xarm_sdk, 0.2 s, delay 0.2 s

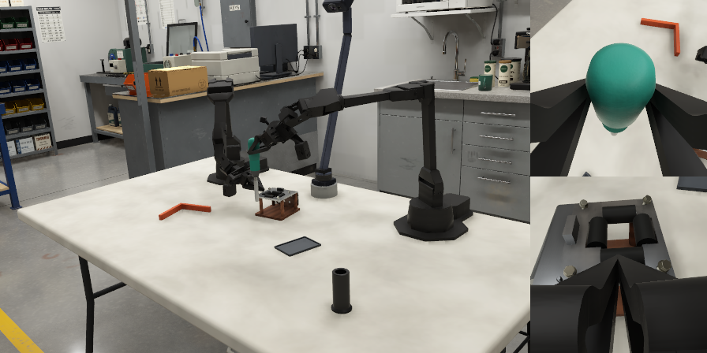R 271 -52 83, -14 87 -47, 99 16 0, 0. L 444 116 279, 34 -71 -62, -90 -43 0, 34. Camera 1430 1217 632, -65 -70 -28, -72 69 -6
right.set_servo_cartesian([271.4, -52.1, 83.4, -179.7, -62.0, 99.1])
right.set_gripper_position(0)
left.set_servo_cartesian([443.6, 115.9, 279.1, 179.7, -51.9, -64.4])
left.set_gripper_position(438)

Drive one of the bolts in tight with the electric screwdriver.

right.set_servo_cartesian([271.3, -52.3, 83.6, -179.8, -62.0, 99.3])
left.set_servo_cartesian([423.4, 98.3, 280.1, 179.8, -52.2, -67.5])
left.set_gripper_position(309)
